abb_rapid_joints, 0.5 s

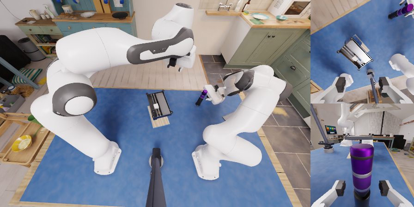R joints -31 45 3 104 50 110 -156, 524 -412 131, -26 96 0, 96 26 0, 62. L joints 28 6 23 90 -3 85 26, 450 -87 479, 0 0 -100, -41 -91 0, 62. Camera -89 3 901, 55 2 -83, 4 -100 0
T_ROB_R: MoveAbsJ [-30.6,45.0,2.6,104.3,49.9,109.6,-155.7], vmax, fine, tool0;
T_ROB_R: g_MoveTo 62.0;
T_ROB_L: MoveAbsJ [27.7,6.4,22.8,89.5,-2.5,84.5,26.1], vmax, fine, tool0;
T_ROB_L: g_MoveTo 61.6;

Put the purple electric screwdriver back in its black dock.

T_ROB_R: MoveAbsJ [-33.0,48.3,2.0,97.7,48.3,113.1,-154.3], vmax, fine, tool0;
